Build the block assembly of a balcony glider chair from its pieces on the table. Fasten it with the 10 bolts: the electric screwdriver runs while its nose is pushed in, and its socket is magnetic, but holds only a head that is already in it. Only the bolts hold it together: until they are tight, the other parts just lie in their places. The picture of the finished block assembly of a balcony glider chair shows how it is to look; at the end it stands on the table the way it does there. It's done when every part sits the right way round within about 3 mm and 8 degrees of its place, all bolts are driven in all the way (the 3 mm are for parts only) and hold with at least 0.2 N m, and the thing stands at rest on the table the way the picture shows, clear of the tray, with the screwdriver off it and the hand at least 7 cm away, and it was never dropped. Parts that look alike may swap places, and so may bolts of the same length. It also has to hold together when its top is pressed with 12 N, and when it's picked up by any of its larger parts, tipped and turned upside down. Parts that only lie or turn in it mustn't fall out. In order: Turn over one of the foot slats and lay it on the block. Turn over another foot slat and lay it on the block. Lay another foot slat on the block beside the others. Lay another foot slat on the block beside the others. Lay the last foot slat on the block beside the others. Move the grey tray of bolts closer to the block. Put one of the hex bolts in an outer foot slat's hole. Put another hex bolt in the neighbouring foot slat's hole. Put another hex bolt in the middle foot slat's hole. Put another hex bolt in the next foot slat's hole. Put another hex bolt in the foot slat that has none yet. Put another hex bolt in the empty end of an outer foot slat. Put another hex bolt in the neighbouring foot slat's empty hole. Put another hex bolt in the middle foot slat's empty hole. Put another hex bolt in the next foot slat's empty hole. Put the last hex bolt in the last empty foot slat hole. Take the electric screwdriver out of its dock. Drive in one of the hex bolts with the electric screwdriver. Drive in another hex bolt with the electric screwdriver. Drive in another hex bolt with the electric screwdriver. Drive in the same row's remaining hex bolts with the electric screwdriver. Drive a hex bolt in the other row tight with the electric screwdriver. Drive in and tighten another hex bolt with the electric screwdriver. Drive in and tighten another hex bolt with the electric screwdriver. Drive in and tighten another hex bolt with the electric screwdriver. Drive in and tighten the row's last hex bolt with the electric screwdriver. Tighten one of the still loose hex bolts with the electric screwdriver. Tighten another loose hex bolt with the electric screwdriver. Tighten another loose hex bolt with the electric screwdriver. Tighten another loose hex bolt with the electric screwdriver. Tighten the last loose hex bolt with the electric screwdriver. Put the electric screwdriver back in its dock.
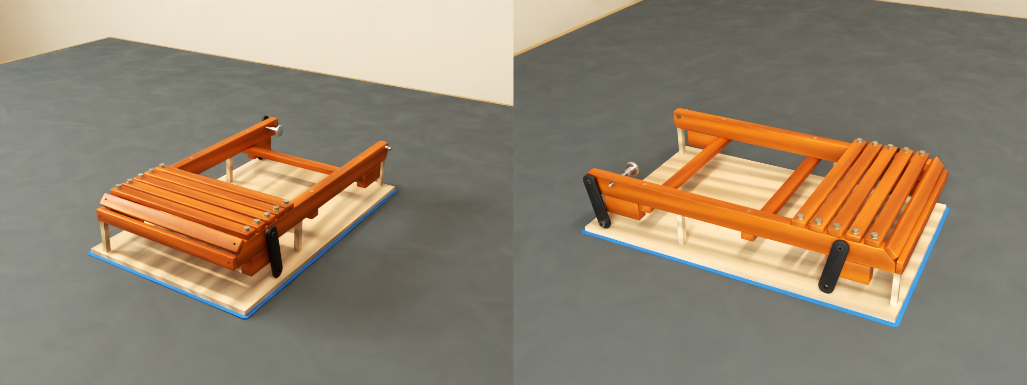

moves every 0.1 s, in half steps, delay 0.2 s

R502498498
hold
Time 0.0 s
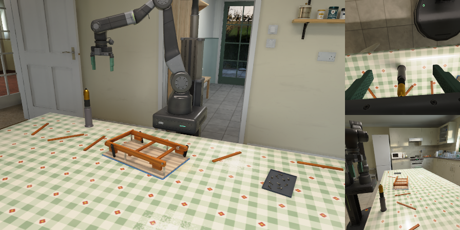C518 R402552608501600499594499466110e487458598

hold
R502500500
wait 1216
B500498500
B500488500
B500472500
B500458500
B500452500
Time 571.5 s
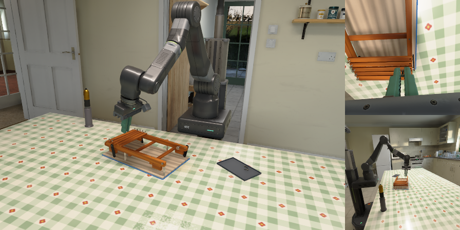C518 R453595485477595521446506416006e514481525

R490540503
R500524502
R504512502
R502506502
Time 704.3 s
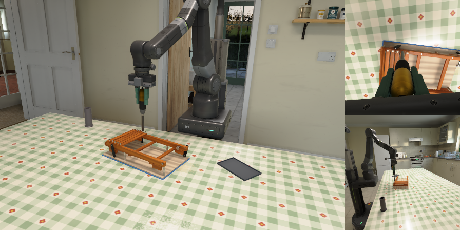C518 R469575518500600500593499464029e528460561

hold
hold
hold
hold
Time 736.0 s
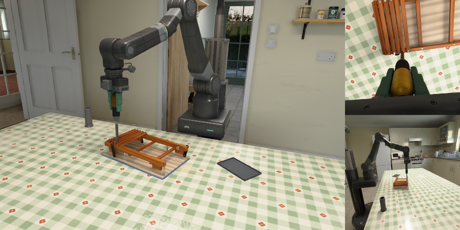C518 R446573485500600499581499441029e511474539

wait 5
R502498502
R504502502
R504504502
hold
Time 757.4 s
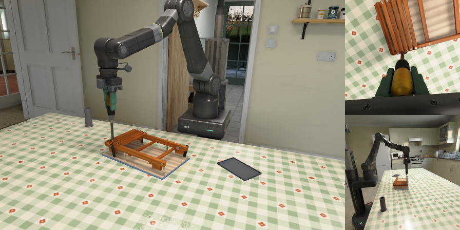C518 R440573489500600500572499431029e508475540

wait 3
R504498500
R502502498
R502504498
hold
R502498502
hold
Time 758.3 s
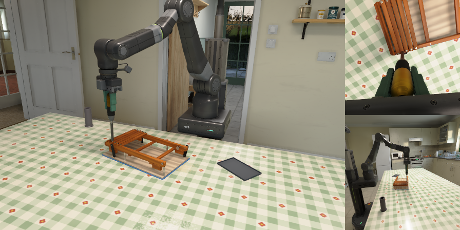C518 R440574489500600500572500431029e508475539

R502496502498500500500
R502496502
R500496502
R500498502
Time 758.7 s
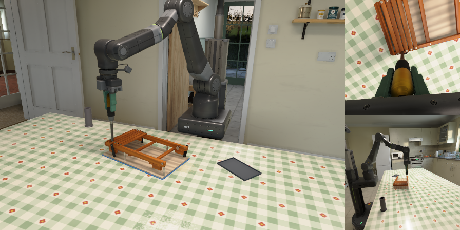C518 R440574489500600500572499431029e507475539

R502500502
hold
hold
hold
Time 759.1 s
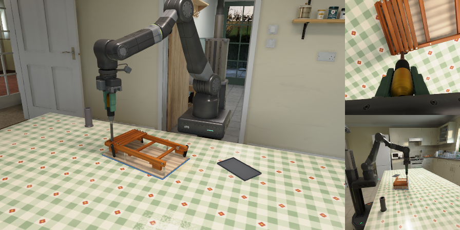C518 R440574489500600500572499431029e507475539

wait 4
R502502500
R502506500
R502510500
R502510500
R504508502
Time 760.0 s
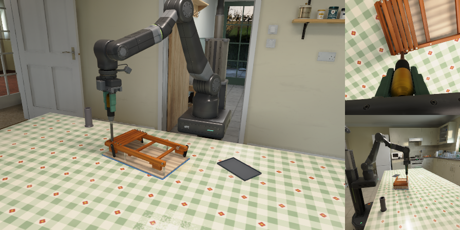C518 R440575489500600500572499431029e507476539

hold
hold
R502506500
hold
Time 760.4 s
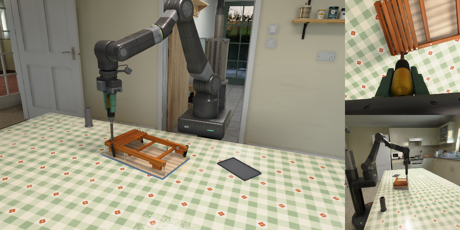C518 R440575490500600499572500431029e507476539

hold
hold
hold
hold
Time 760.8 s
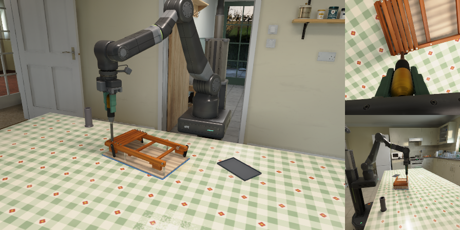C518 R440575489500600500572500431029e507476539

hold
hold
hold
hold
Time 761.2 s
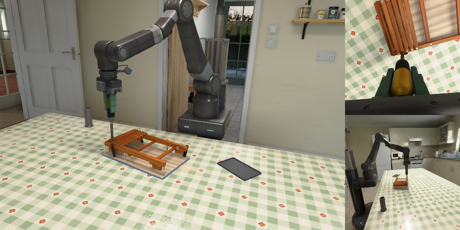C518 R440575489500600500572500431029e507476539

hold
hold
hold
R502506500
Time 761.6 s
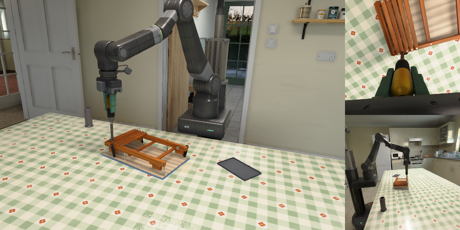C518 R440575489500600500572500431029e507476539

R502510500
hold
hold
hold
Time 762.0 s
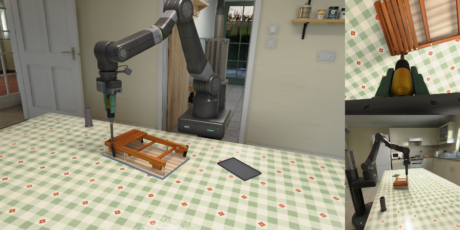C518 R440576489500600500572500431029e507476539

hold
hold
hold
hold
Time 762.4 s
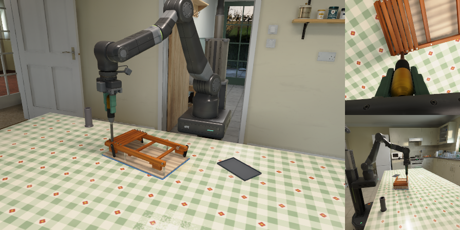C518 R440576489500600500572500431029e507476539

hold
hold
hold
hold
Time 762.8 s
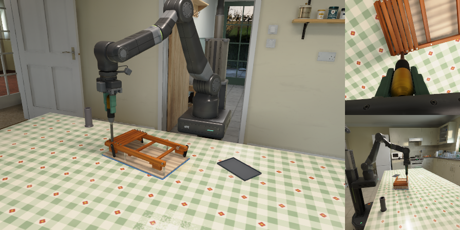C518 R440576489500600500572500431029e507476539

hold
hold
hold
hold
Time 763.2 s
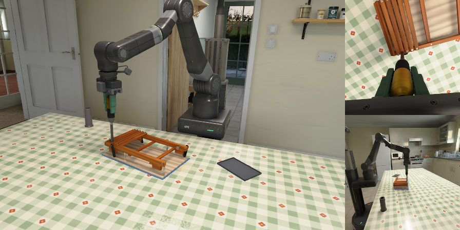C518 R440576489500600500572500431029e507476539

hold
hold
hold
hold
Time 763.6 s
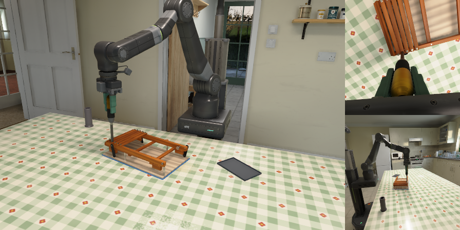C518 R440576489500600500572500431029e507476539

hold
hold
hold
hold
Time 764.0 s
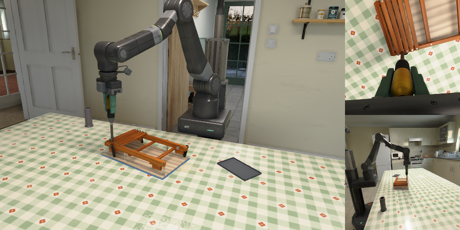C518 R440576489500600500573500431029e507476539

hold
hold
hold
hold
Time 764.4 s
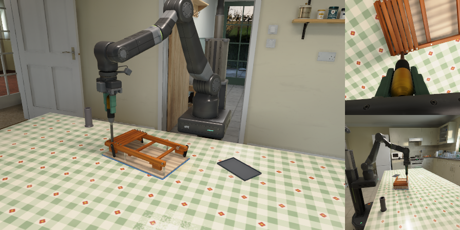C518 R440576489500600500572500431029e507476539

hold
hold
hold
hold
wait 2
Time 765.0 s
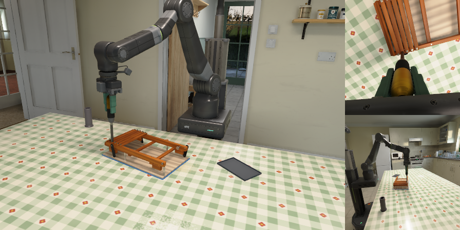C518 R440576489500600500572500431029e507476539

R502502502
R502494502
R502486500
R500478500
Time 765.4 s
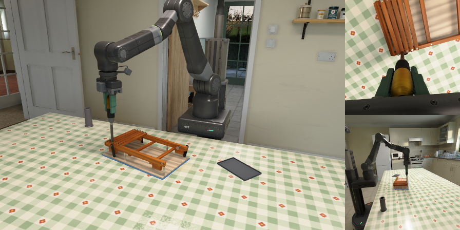C518 R440576489500600500572499431029e507476539

R496472502
R489480505
R488492503
hold
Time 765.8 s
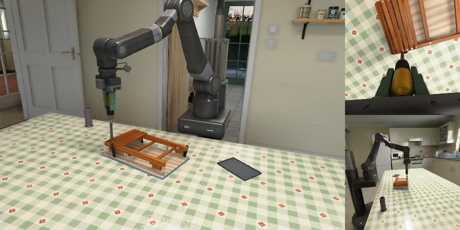C518 R439572489500600499572499431029e507475540

hold
hold
hold
hold
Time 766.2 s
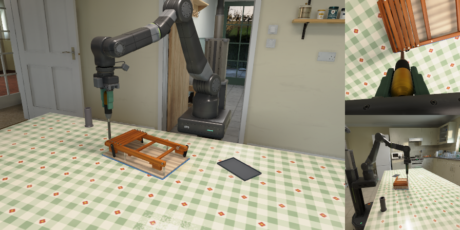C518 R437572490500600499572499431029e506476540

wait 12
R498496502
R494496503
R491498505
R492498503
R494496501
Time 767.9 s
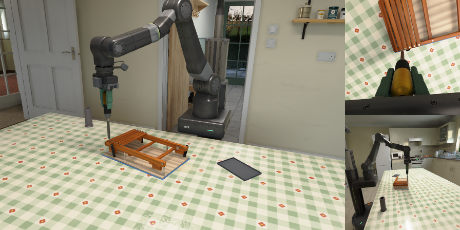C518 R436572490501600499572499431029e506476540

hold
hold
hold
hold
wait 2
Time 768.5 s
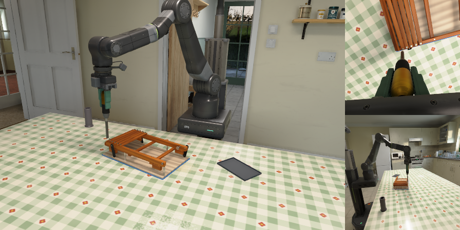C518 R435572490500600499572499431029e505477539

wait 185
R504496502500496500500
R506496505500488500500
R509498505500480500500
R511498505500476500500
R509498505500478500500
R506500505500486500500
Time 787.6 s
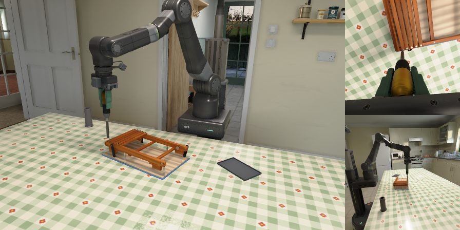C518 R436572491501600499578499437029e505476540

R504502502
hold
hold
hold
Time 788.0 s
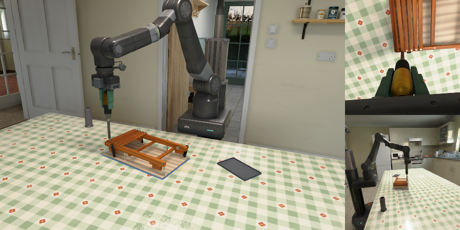C518 R437573491501600500584499446029e506476540

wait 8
R502500502
R502502502
hold
R504498500
hold
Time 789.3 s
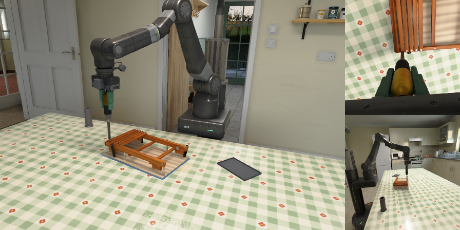C518 R436573491501600500584499446029e506476540

R506498503
hold
R506500503
hold
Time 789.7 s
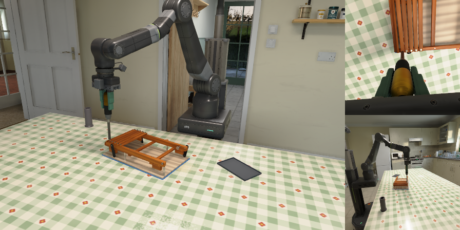C518 R437573491501600499584499446029e506476540

hold
hold
hold
hold
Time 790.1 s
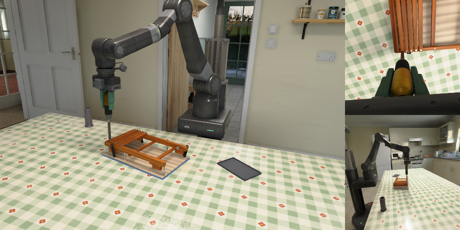C518 R437573491500600499584500446029e506475540

hold
hold
hold
hold
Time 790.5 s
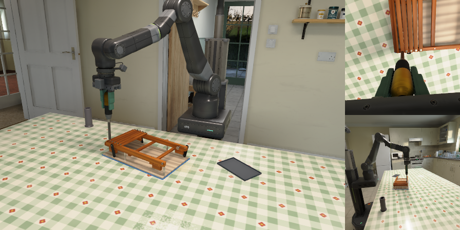C518 R437573491500600499584499446029e506475540

hold
hold
hold
hold
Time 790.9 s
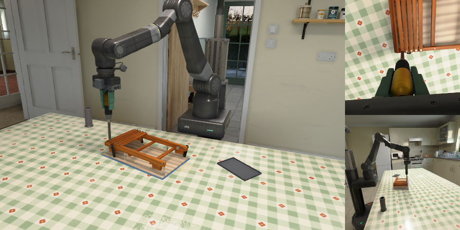C518 R437573491500600499584499446029e506475540

hold
hold
hold
hold
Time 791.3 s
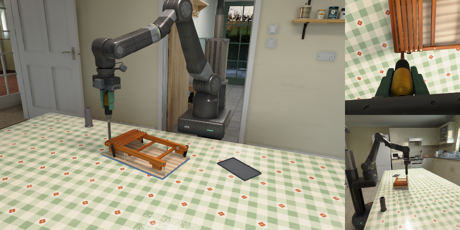C518 R437573491500600499584499446029e506475540

hold
hold
hold
hold
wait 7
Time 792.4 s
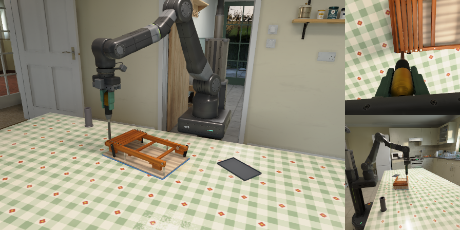C518 R437573491500600499584499446029e506475540

hold
hold
hold
hold
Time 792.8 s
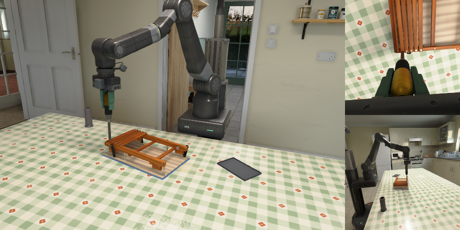C518 R437573491500600499584499446029e506475540

hold
hold
hold
hold
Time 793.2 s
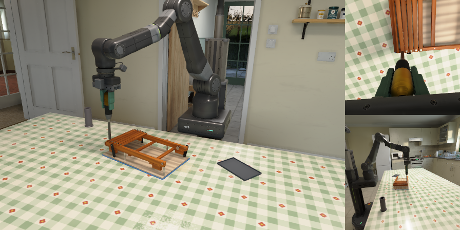C518 R437573491500600499584499446029e506475540

hold
hold
hold
hold
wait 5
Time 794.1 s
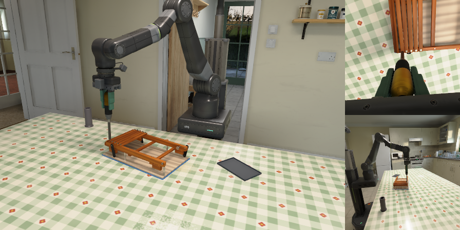C518 R437573491500600499584499446029e506475540

hold
hold
hold
hold
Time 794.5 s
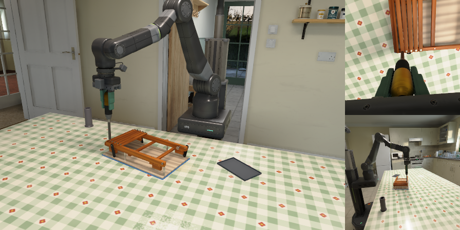C518 R437573491500600499584499446029e506475540

hold
hold
hold
hold
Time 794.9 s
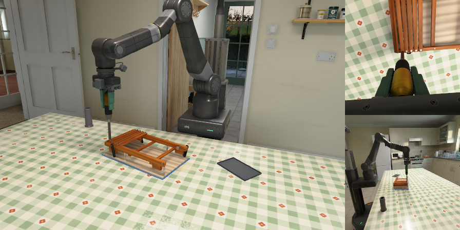C518 R437573491500600499584499446029e506475540

hold
hold
hold
hold
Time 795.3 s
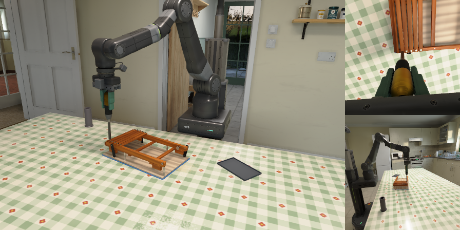C518 R437573491500600499584499446029e506475540

hold
hold
hold
hold
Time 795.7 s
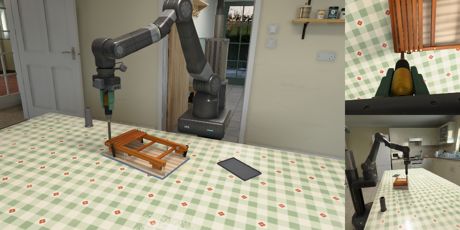C518 R437573491500600499584499446029e506475540

hold
hold
R502498502
R504498502
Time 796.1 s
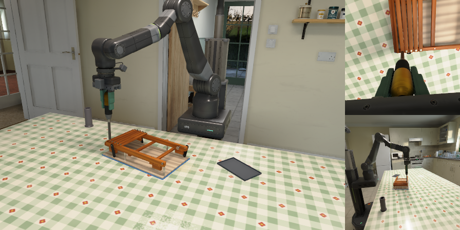C518 R437573491500600499584499446029e506475540

hold
hold
hold
R504500500
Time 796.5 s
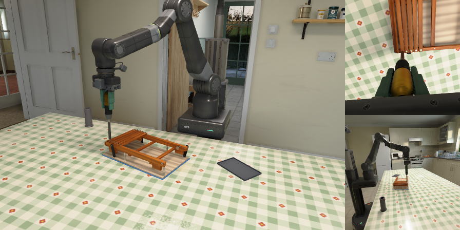C518 R437573491500600499584499446029e506475540

hold
R502502500
hold
hold
